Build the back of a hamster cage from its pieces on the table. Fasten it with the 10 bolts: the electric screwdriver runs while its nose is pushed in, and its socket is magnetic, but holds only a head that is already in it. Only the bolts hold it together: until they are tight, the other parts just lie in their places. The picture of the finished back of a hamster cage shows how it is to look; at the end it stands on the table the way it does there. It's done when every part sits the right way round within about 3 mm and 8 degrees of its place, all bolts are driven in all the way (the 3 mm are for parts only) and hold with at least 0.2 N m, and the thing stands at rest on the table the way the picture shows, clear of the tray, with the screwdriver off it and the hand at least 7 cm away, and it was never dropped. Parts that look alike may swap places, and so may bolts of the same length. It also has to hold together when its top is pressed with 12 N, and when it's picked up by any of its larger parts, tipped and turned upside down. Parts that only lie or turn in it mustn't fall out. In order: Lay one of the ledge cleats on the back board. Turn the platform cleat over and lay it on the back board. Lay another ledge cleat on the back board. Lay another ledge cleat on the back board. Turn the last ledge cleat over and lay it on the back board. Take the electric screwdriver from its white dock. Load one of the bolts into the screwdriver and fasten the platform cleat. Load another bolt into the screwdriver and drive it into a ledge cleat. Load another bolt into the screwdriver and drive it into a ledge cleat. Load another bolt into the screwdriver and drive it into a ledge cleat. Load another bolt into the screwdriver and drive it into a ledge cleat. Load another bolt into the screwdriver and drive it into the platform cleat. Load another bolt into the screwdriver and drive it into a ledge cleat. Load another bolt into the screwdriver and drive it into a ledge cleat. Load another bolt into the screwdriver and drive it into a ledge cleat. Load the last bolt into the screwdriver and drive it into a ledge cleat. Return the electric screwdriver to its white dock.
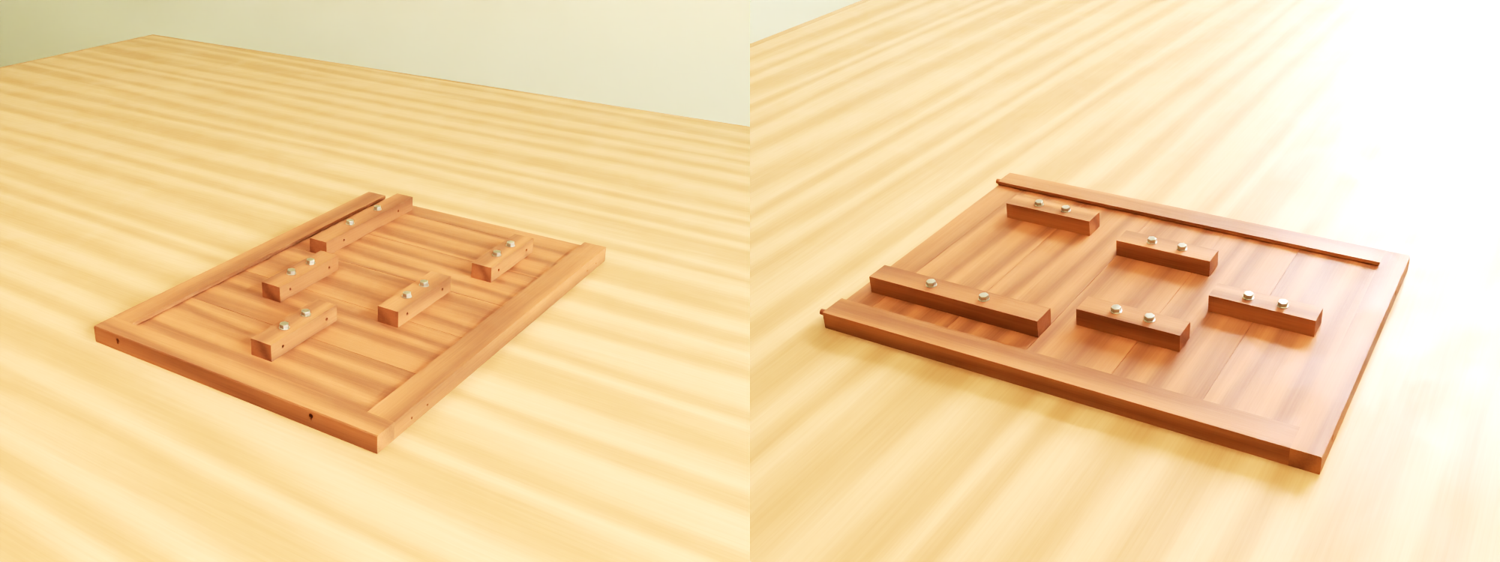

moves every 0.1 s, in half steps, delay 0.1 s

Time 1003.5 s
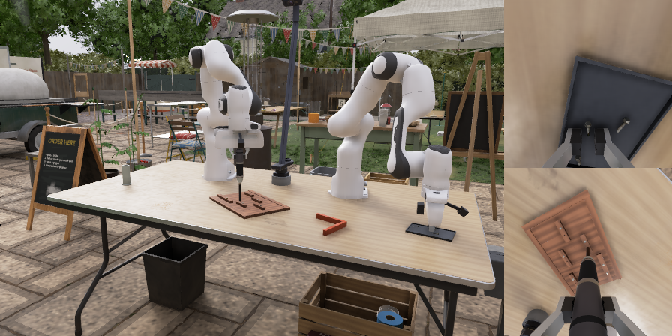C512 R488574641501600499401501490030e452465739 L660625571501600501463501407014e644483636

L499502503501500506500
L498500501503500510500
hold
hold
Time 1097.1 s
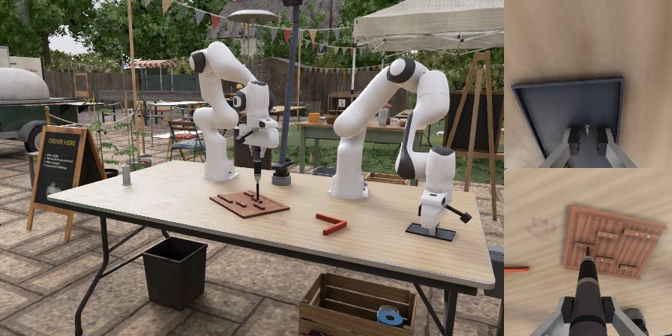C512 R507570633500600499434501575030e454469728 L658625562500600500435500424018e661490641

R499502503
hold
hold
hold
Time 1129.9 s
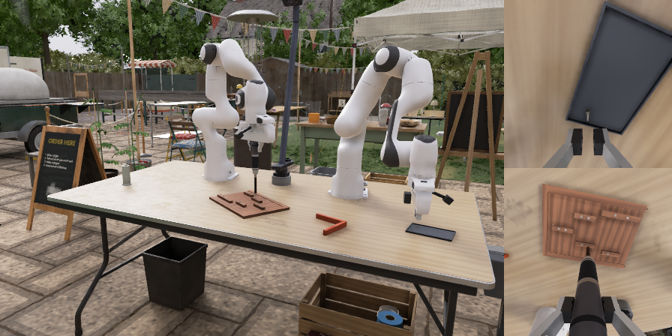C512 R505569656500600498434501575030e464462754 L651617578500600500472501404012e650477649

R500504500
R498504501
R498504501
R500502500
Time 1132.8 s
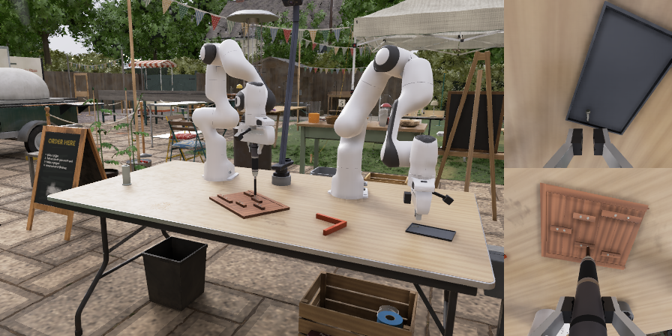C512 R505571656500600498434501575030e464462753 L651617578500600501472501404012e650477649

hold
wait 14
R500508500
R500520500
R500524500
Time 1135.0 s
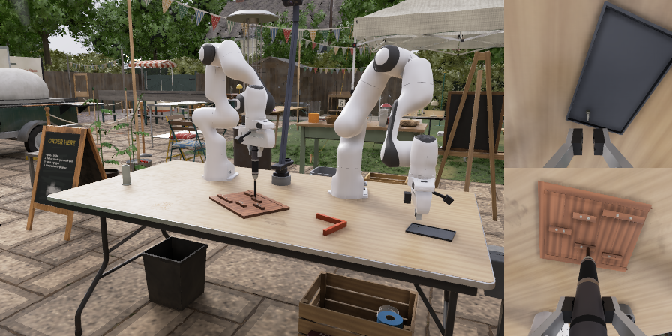C512 R505574656499600498434501575030e464463750 L651617578500600500472501404012e650477649

hold
hold
R499512503 L500502500500500500488
L498510501
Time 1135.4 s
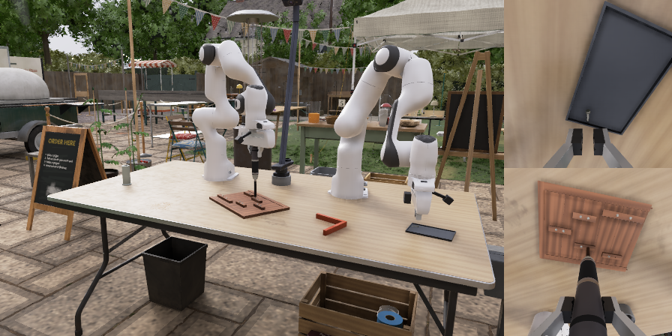C512 R505574656499600498434501575030e464463750 L651617578500600500472501404012e650477649

R499510503 L495518503
R499508503 L492522502
L497520502
L498516501
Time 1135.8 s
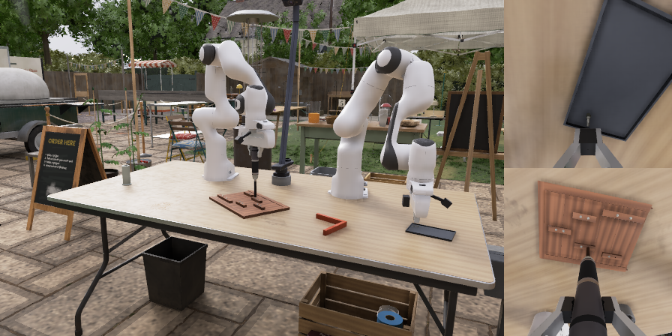C512 R505574656500600498434501575030e464463750 L650620578500600501472501404000e651479647

L500512500
L499510498
L500508500
L501506502
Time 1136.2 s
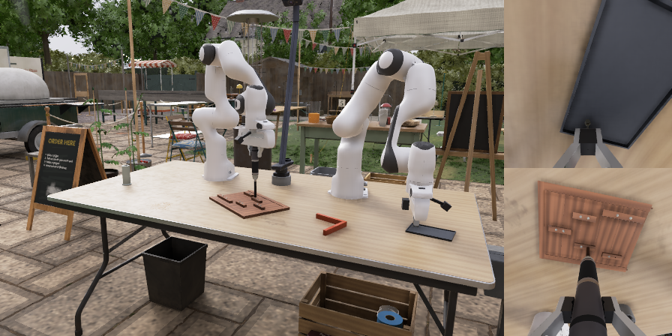C512 R505574656500600498434501575030e464463750 L650623578500600500472501404000e652481645

L500504500
L499504498
L500504500
L504504500
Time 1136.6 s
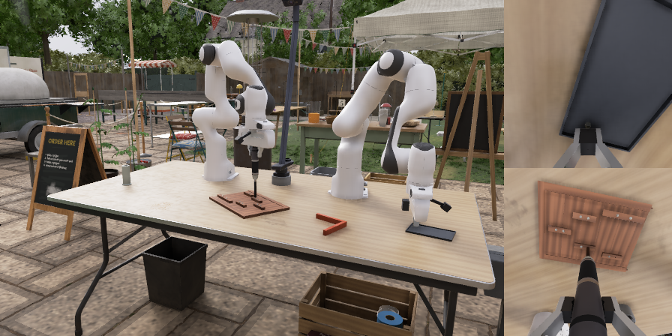C512 R505574656500600498434501575030e464463750 L650623578501600500472500404000e652481644

R498508501 L509504499
L510504497
L510504497
L510504497
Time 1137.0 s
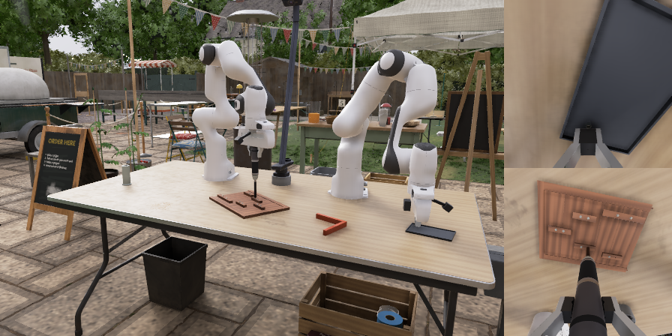C512 R505575656500600498434501575030e463463750 L651623578501600500471500404000e653482644

L511504498
L507500500
R500508500 L503494501
L500486500
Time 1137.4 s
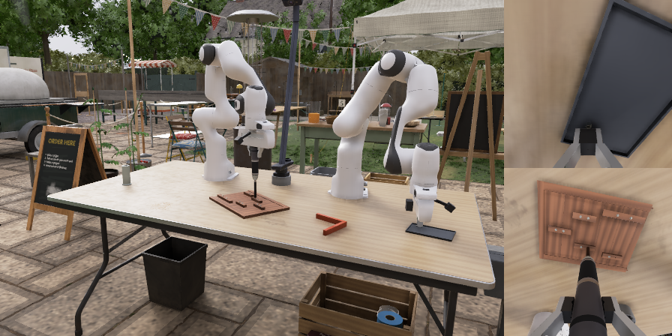C512 R505575656500600498434501575030e463463750 L653623577500600501472501404000e653482645

L500478500500502500514
L498472501500502500512
L494472501
R499508503 L489480504500502500500
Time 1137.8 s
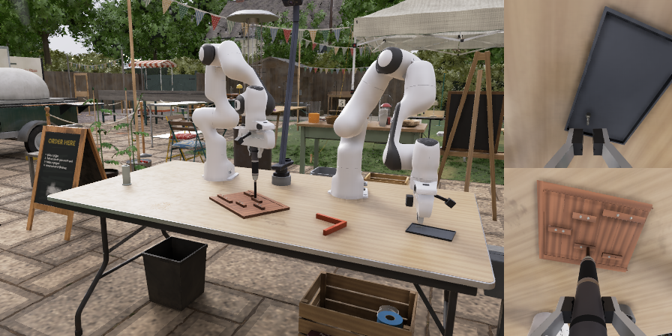C512 R505575656500600498434501575030e463463749 L652618577501600500471500404012e651479647

L489490504
L494496501498502501500
hold
hold
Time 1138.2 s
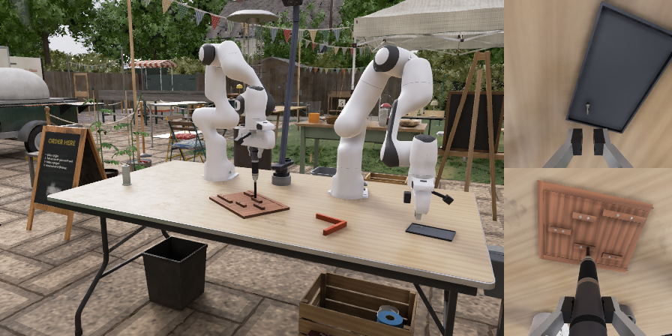C512 R505575656500600498434501575030e463463749 L651616578500600500469500405012e649477649

hold
hold
R498508501
hold
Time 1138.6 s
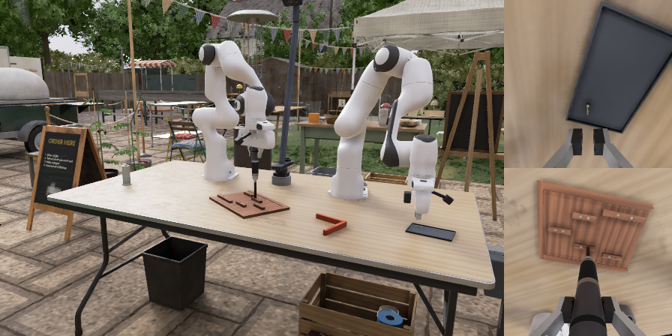C512 R505575656500600498434501575030e463463749 L651616578500600500469500405012e649477649

hold
hold
hold
hold
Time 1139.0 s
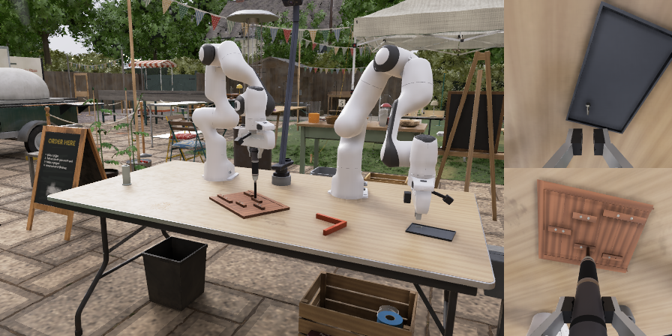C512 R505575656499600498433501575030e463463749 L651616578500600500469500405012e649477649

hold
hold
R500508500
hold
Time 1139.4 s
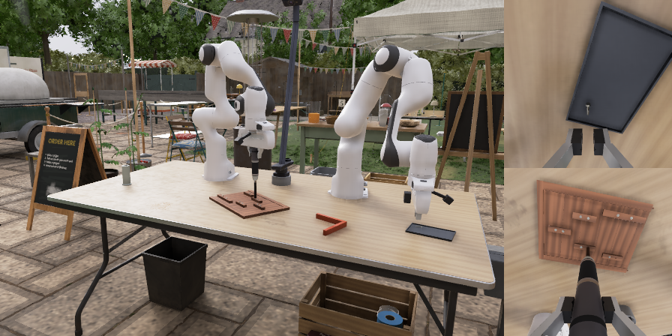C512 R505575656500600498434501575030e463463749 L651616578500600500469500405012e649477649

hold
R499506503
hold
hold
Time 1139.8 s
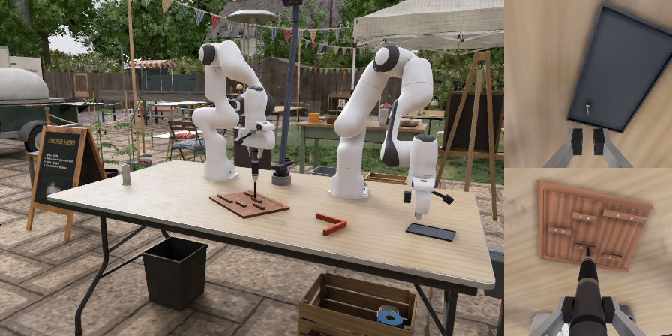C512 R505575656499600498434501575030e463463749 L651616578500600500469500405012e649477649

hold
R498508501
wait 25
L498500501500500500504
L500508500
L499520498
L500528500
